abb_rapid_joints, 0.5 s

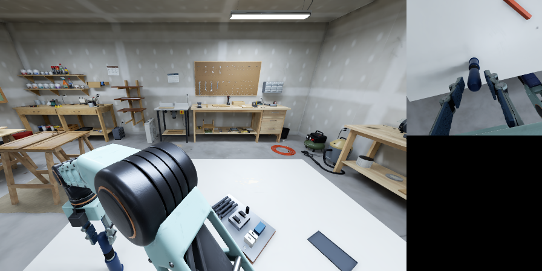R joints -60 34 -1 79 0 67 59, 320 487 212, 0 0 -100, 1 -100 0, 50. Torso joints 306. Base. Camera 13 135 720, 93 0 -37, 0 -100 0
MoveAbsJ [-59.8,34.5,-0.8,78.6,0.4,67.2,58.6], vmax, fine, tool0;
g_MoveTo 50.3;
Set_torso [305.6];
Set_base [0.0,0.0,0.0];

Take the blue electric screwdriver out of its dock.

MoveAbsJ [-59.7,38.1,-0.6,83.1,0.4,58.9,58.7], vmax, fine, tool0;
Set_base [0.0,-0.1,0.0];
